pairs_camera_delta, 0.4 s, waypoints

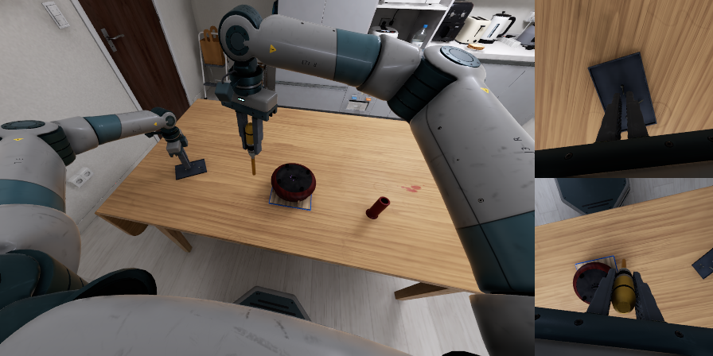R -44 -91 515, 0 63 78, -85 -41 33, 29. L -393 -64 876, 1 63 78, -22 -76 61, 9. Base. Camera 1439, 0 -63 -78

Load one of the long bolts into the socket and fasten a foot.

R: position x=+0 y=+0 z=-1 rotation rx=+0.2 ry=-0.1 rz=+0.3 grip=-10 | L: position x=-2 y=+13 z=+14 rotation rx=+0.2 ry=-0.1 rz=+0.2 grip=+1 | base forward=+0 left=+0 turn_left=+0.0
